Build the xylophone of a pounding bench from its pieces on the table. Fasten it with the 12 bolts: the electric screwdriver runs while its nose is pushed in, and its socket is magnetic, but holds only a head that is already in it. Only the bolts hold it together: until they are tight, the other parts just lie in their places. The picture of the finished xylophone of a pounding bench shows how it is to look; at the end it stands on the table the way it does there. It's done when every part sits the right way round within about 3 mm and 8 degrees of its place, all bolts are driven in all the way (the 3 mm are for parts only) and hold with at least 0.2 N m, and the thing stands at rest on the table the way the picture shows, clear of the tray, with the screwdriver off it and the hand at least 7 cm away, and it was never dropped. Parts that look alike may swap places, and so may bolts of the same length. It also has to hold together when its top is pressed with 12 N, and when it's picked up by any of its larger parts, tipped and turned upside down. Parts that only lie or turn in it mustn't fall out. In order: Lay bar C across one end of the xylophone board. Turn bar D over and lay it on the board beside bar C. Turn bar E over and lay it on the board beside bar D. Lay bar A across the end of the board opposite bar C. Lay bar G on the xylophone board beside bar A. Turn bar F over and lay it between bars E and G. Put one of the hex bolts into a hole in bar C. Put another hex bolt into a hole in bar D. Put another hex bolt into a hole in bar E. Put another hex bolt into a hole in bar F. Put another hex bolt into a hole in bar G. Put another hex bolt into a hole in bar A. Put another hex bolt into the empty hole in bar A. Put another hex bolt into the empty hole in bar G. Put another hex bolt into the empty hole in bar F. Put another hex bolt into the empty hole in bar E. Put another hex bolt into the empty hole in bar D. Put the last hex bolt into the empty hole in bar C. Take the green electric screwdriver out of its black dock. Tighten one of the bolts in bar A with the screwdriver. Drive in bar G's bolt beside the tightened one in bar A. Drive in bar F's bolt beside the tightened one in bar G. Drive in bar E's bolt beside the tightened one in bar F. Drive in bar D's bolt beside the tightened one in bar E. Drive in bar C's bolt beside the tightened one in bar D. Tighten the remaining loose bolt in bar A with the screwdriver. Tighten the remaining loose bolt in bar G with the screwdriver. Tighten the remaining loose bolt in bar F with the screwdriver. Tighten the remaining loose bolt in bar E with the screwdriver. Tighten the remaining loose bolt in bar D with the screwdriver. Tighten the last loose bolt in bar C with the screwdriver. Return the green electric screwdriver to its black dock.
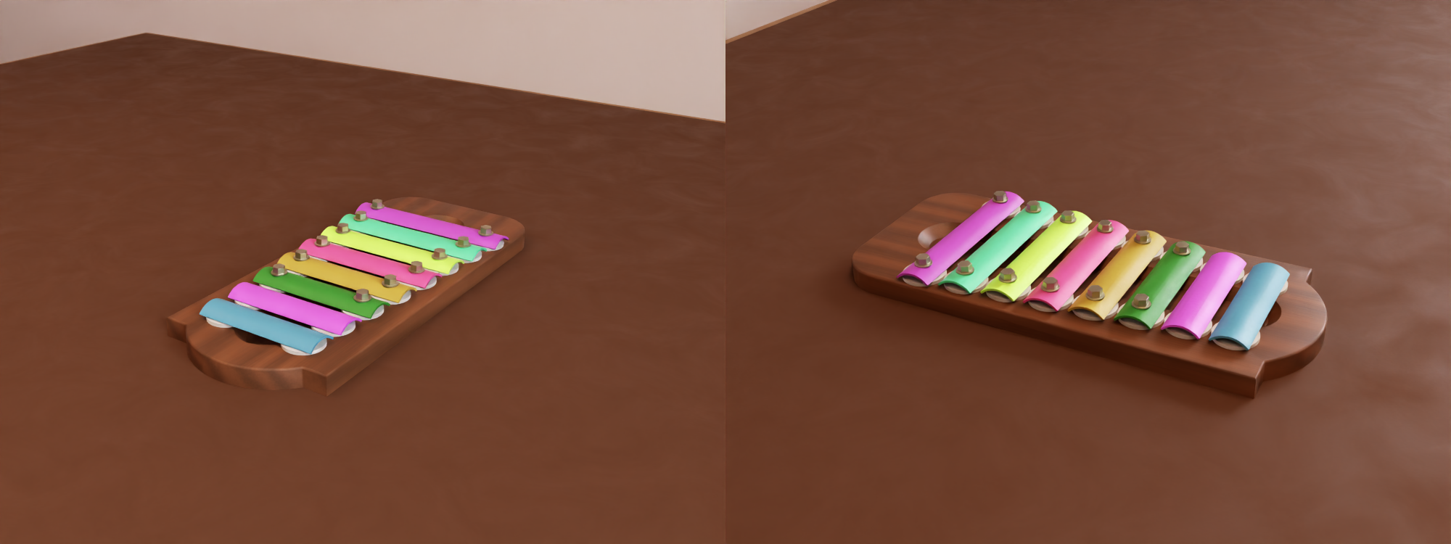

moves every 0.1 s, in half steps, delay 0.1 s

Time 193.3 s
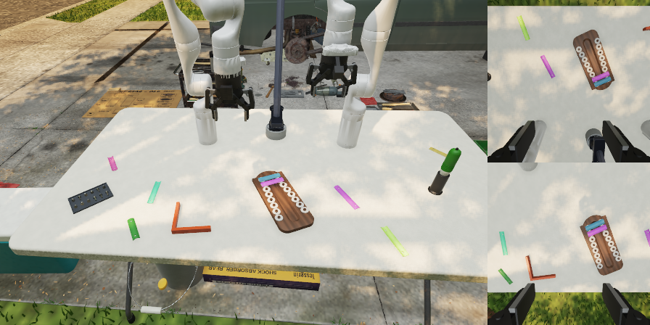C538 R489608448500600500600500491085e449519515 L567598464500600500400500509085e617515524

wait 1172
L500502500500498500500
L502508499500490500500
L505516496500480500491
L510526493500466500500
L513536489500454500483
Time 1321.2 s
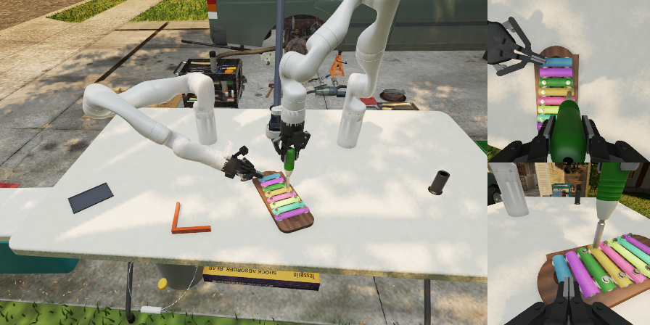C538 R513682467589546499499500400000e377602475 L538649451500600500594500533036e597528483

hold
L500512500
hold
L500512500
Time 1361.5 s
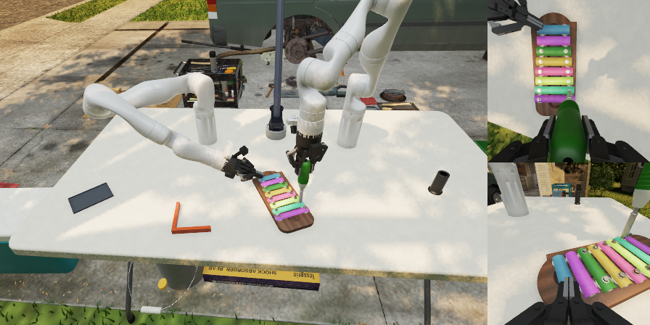C538 R513682467589546499499500400000e377602475 L547646431500600500594500533036e602532476

L501502502
L501504502e506502495
L501506502
hold
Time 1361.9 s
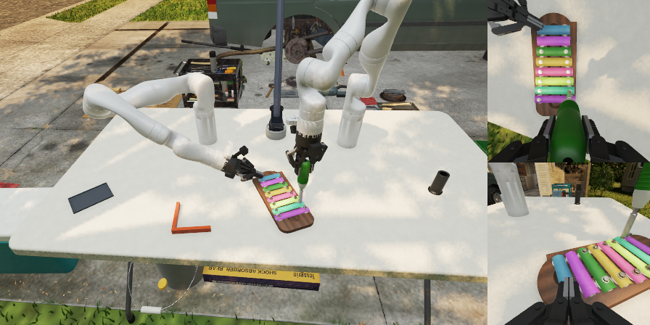C538 R513682467589546499499500400000e377602475 L547647431500600499594500533036e602532476

L501508502
hold
L501508502
L501508502
L501510502
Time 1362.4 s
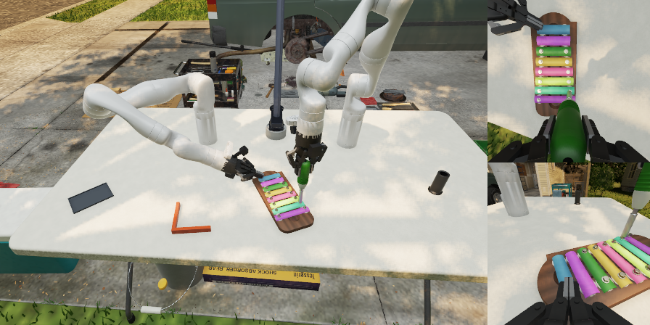C538 R513682467589546499499500400000e377602475 L547647431500600499594500533036e602532475

hold
hold
hold
hold
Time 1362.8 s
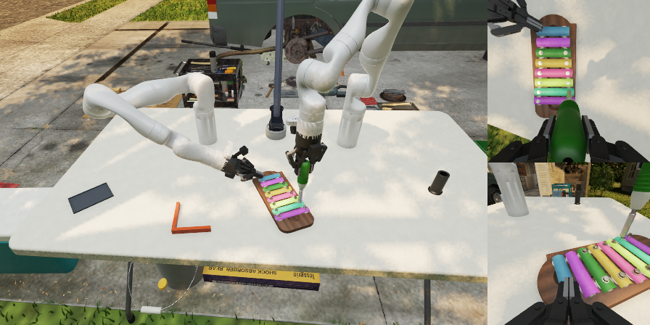C538 R513682467589546499499500400000e377602475 L547647431500600501594500533036e602532475

hold
hold
hold
hold
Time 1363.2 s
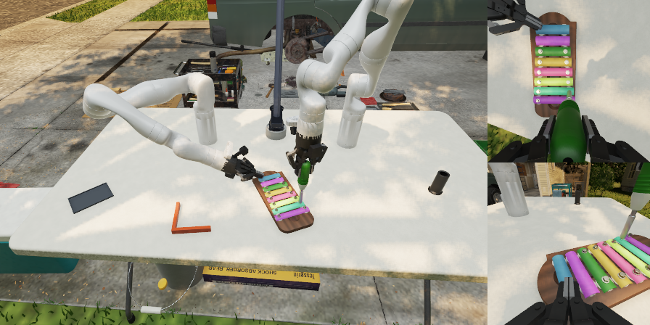C538 R513682467589546499499500400000e377602475 L547648431500600500594500533036e602532475

hold
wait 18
L501506502
L501508502
L500510500
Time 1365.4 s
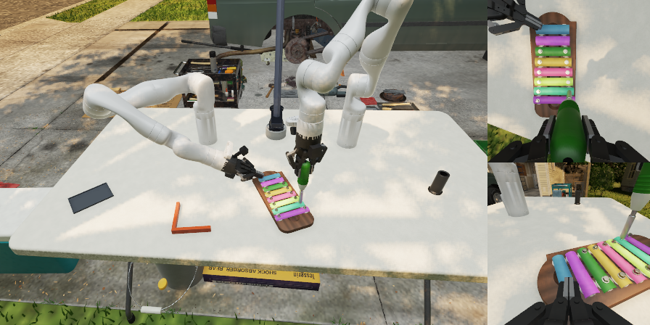C538 R513682467589546499499500400000e377602475 L547648431500600500594500533036e602532475

L500510500
hold
L501510502
hold
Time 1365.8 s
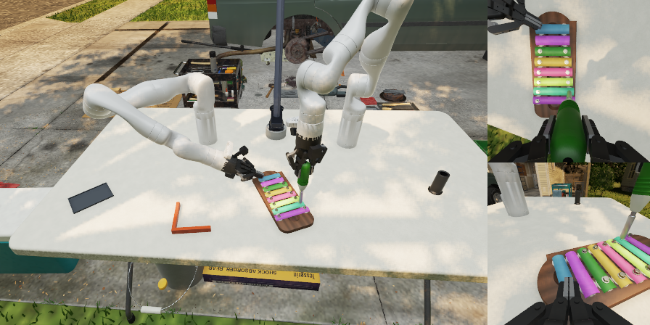C538 R513682467589546499499500400000e377602475 L547648431500600500594500533036e602532475

L498510501
L498512501
hold
hold
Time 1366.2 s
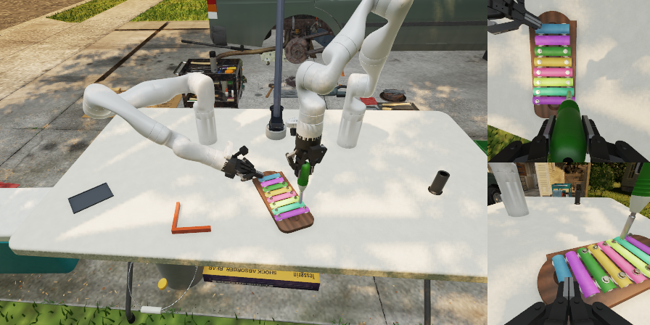C538 R513682467589546499499500400000e377602475 L547649431500600500594500533036e602532474

L500512500
hold
hold
hold
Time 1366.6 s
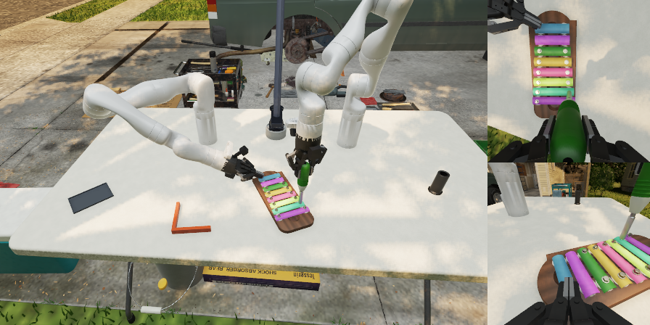C538 R513682467589546499499500400000e377602475 L547649431500600500594500533036e601533474

hold
L500510500
hold
hold
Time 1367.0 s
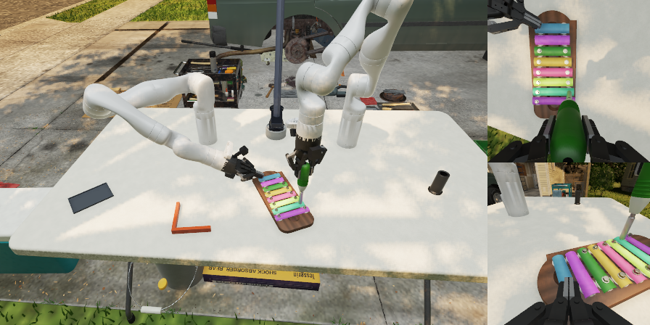C538 R513682467589546499499500400000e377602475 L547649431500600500594500533036e601533474

L500510500
hold
hold
hold
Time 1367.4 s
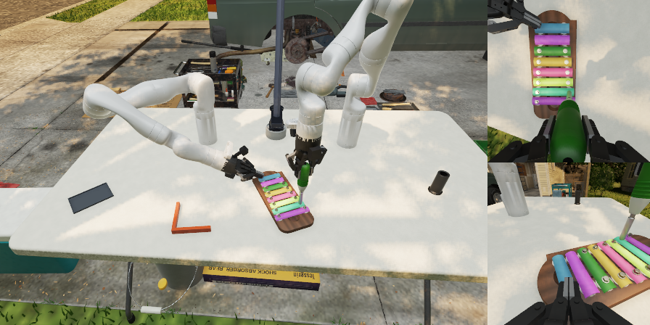C538 R513682467589546499499500400000e377602475 L547650431500600500594500533036e601533474

hold
hold
hold
hold
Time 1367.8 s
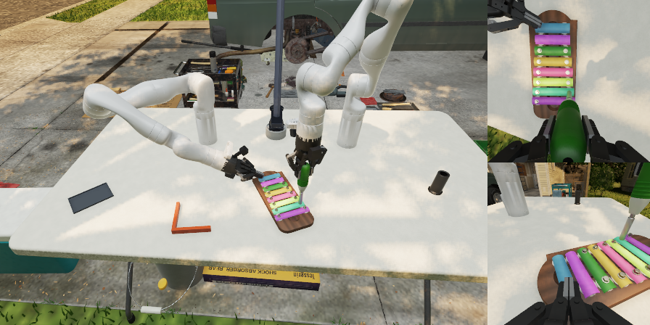C538 R513682467589546499499500400000e377602475 L547650431500600500594500534036e602533474

hold
hold
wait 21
L500504500
L500496500
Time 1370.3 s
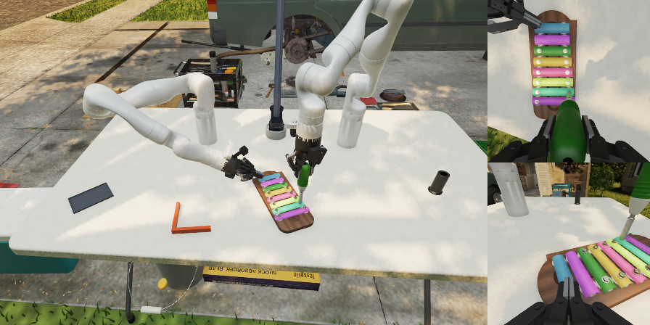C538 R513682467589546499499500400000e377602475 L547650431500600500594500533036e601533474

L498488501
L498482501
L499476498
L505474491
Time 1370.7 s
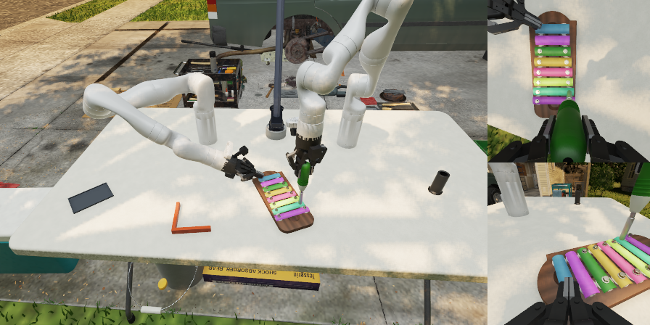C538 R513682467589546499499500400000e377602475 L547648431500600500594500533036e602532475

L511486486
L513492480
L510496484
hold
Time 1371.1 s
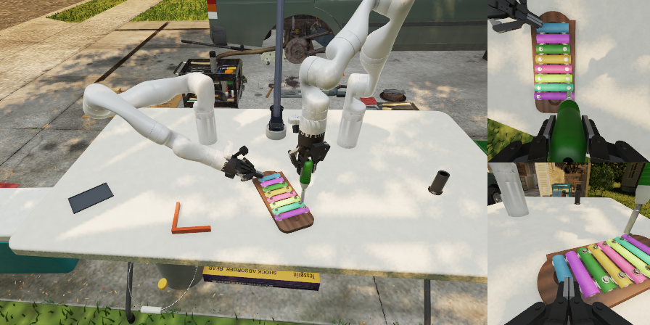C538 R513682467589546499499500400000e377602475 L548645429500600500594500533036e603532475

L501498497
hold
hold
hold
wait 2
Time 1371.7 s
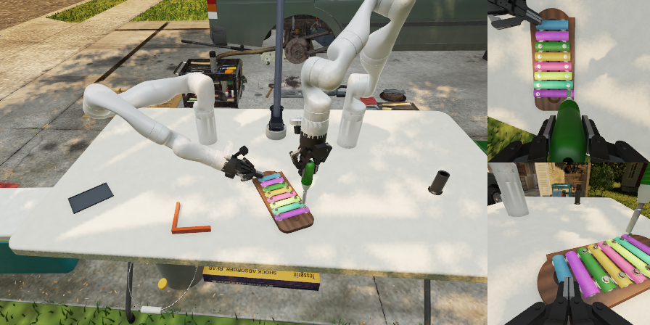C538 R513682467589546499499500400000e377602475 L549645427500600500594500533036e603532475

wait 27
L501498497
L502498490
L503500483
L504504485
L502504490
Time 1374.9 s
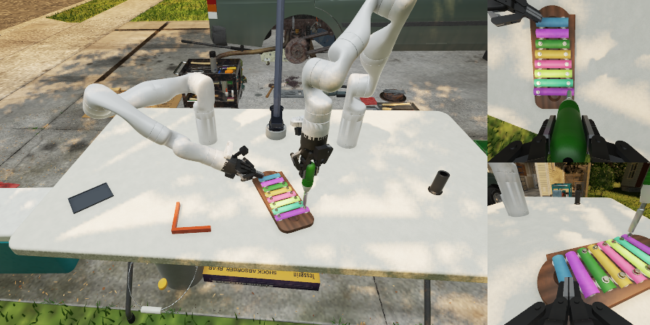C538 R513682467589546499499500400000e377602475 L550645425500600500594500533036e603533474

L500504496
L501504497
hold
L501502502
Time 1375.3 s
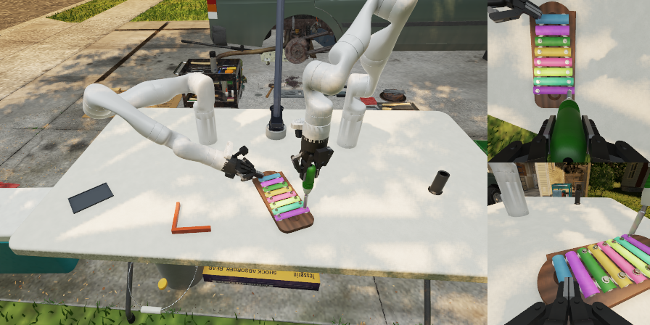C538 R513682467589546499499500400000e377602475 L550646424500600500594500533036e603534472

hold
L500502500
L500502500
hold
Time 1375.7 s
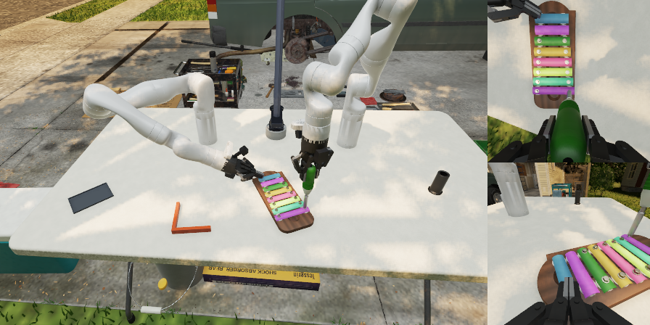C538 R513682467589546499499500400000e377602475 L550647424500600500594500533036e603534472

L501500502
L501500502
hold
L500502500
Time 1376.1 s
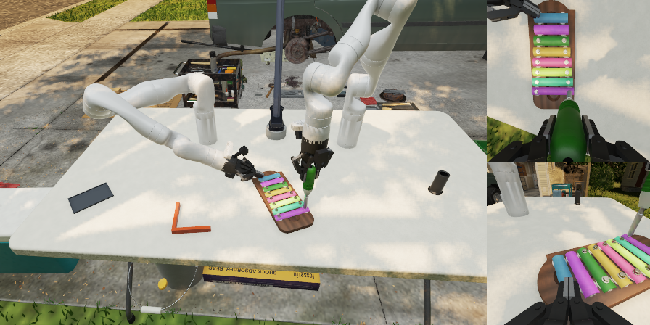C538 R513682467589546499499500400000e377602475 L550648425500600500594500533036e603534472

hold
L500502500
L500504500
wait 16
L500506500
L500508500
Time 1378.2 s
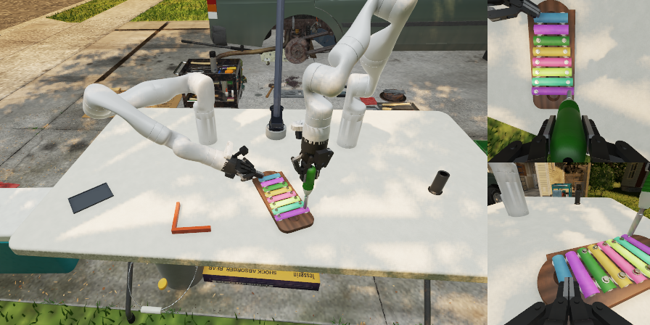C538 R513682467589546499499500400000e377602475 L550648424500600500594500533036e603534472

L500510500
L500510500
L500510500
L500512500
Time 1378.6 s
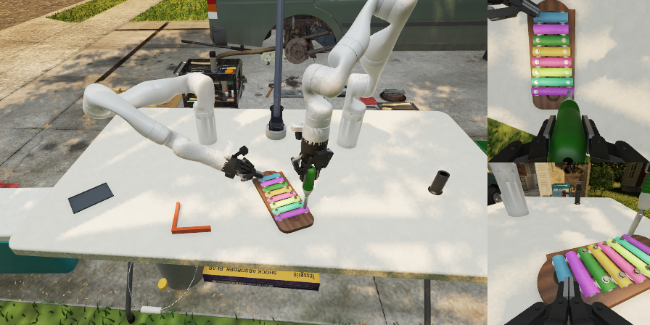C538 R513682467589546499499500400000e377602475 L550648424500600500594500533036e603534472

hold
L501512502
L501512502
L500512500
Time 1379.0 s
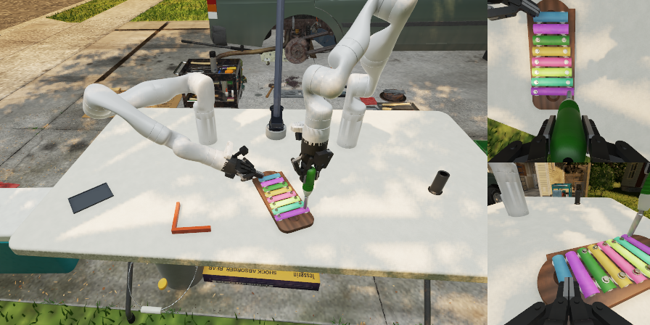C538 R513682467589546499499500400000e377602475 L550649424500600500594500533036e603534472

L500512500
hold
L501512502
L500512500
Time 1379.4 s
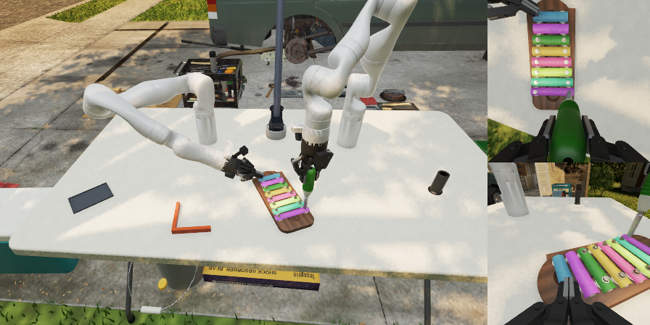C538 R513682467589546499499500400000e377602475 L550649424500600500594500533036e603534472

hold
L500512500
hold
L500512500
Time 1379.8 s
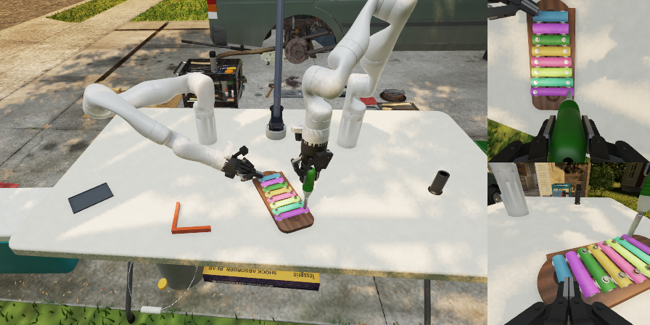C538 R513682467589546499499500400000e377602475 L550649424500600500594500533036e603534471

hold
hold
hold
hold
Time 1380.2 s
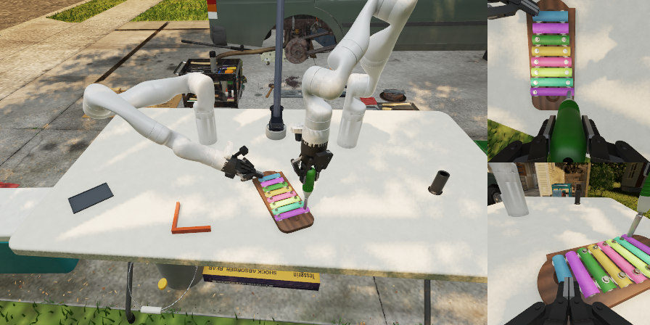C538 R513682467589546499499500400000e377602475 L550650424500600500594500533036e602534471

hold
hold
hold
hold
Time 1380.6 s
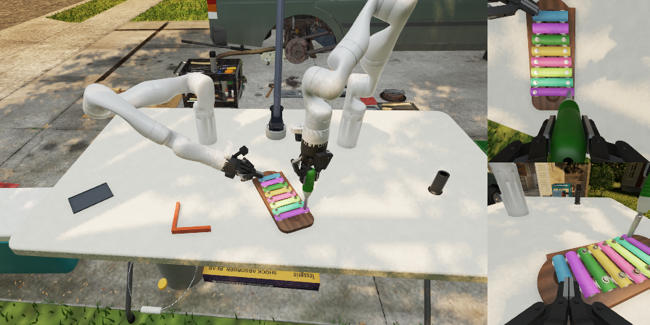C538 R513682467589546499499500400000e377602475 L550650424500600500594500533036e602535471

hold
hold
hold
hold
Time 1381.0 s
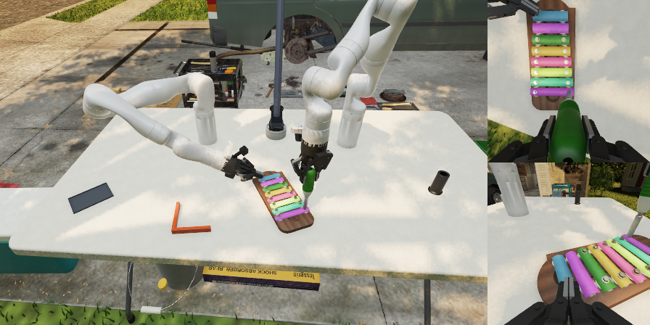C538 R513682467589546499499500400000e377602475 L550650424500600500594500533036e602534471

hold
hold
hold
hold
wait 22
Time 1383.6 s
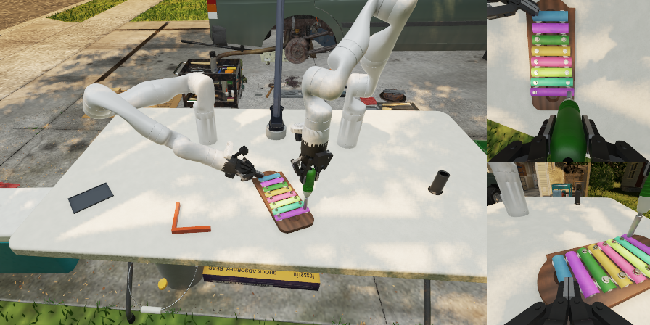C538 R513682467589546499499500400000e377602475 L550650424500600500594500533036e602535471

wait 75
L500498500
L500484500
L504460500
L513436500
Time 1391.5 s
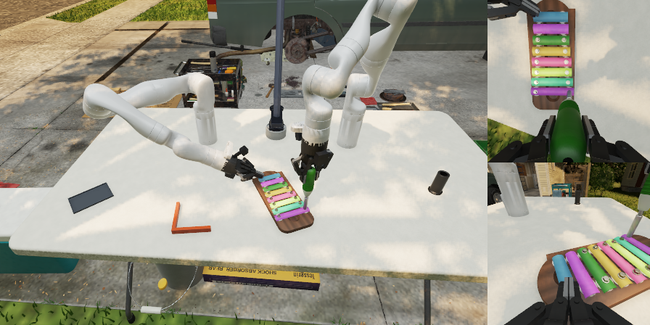C538 R513682467589545499499500400000e377602475 L550649424500600500594500533036e603534472

L542432499
L578454500e552476533
L599468498
R497510499 L599468498
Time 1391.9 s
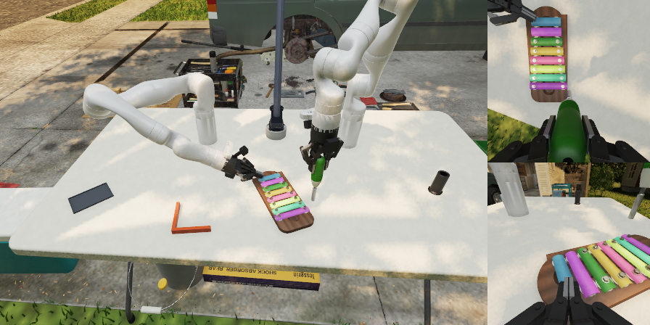C538 R513682467589545499499500400000e377602475 L556638425500600499594500533036e609529478

R497500499 L598472501
R497488499500502504506 L603476501
R486468498499500503507 L603480501
R474450502500500500512 L602482499
